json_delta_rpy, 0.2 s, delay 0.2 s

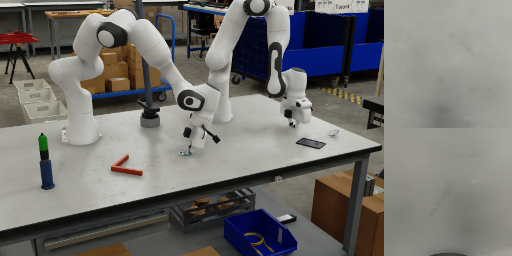R 421 26 24, -9 -30 -95, 96 -28 0, 17. L 341 643 15, 0 0 -100, 100 0 0, 26. Camera 1992 -768 749, -84 42 -34, 45 89 1

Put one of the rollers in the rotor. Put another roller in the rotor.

{"right": {"position": {"x": -0.6, "y": -2.8, "z": 0.8}, "rotation": {"roll": 3.6, "pitch": -1.1, "yaw": 0.0}, "grip": 0.00}, "left": {"position": {"x": 0.1, "y": 0.0, "z": 0.0}, "grip": 0.00}}
